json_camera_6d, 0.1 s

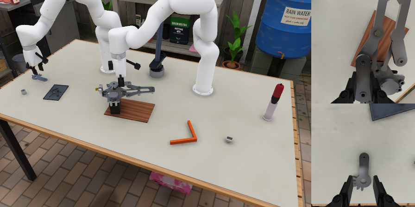R -754 -219 1530, 0 77 64, -38 59 -71, 44. L -186 -121 1285, -1 78 63, 16 62 -77, 27. Camera 881, 0 -77 -64
{"right": {"position": [-0.754, -0.219, 1.530], "rotation": [0.923, 0.246, -0.295, -0.384, 0.589, -0.711], "gripper": 0.044}, "left": {"position": [-0.186, -0.121, 1.285], "rotation": [0.987, -0.096, 0.131, 0.162, 0.621, -0.767], "gripper": 0.027}}

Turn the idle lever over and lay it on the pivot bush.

{"right": {"position": [-0.754, -0.219, 1.530], "rotation": [0.923, 0.246, -0.295, -0.384, 0.589, -0.711], "gripper": 0.044}, "left": {"position": [-0.186, -0.119, 1.287], "rotation": [0.987, -0.096, 0.131, 0.162, 0.621, -0.767], "gripper": 0.000}}
